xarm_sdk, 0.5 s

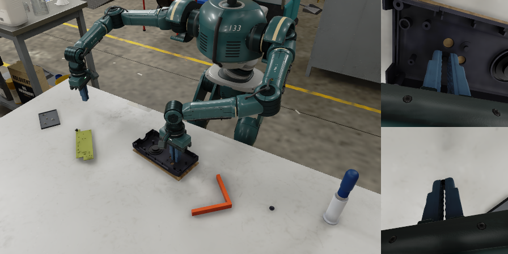R 423 -499 57, 0 0 -100, 94 33 0, 5. L 505 33 25, 1 0 -100, -15 -99 0, 10. Base. Camera 1179 497 854, -66 -39 -64, -51 86 0
right.set_servo_cartesian([422.7, -498.9, 57.3, 180.0, 0.3, 109.3])
right.set_gripper_position(37)
left.set_servo_cartesian([504.8, 32.7, 25.2, -179.9, -0.3, -8.9])
left.set_gripper_position(76)
base.move(0.0, 0.0, 0.0)

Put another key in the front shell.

right.set_servo_cartesian([438.7, -388.0, 70.8, 180.1, 0.1, 122.3])
right.set_gripper_position(0)
left.set_servo_cartesian([504.9, 38.2, 65.7, -180.0, -0.4, -8.4])
left.set_gripper_position(77)
base.move(-0.2, 0.2, 0.0)
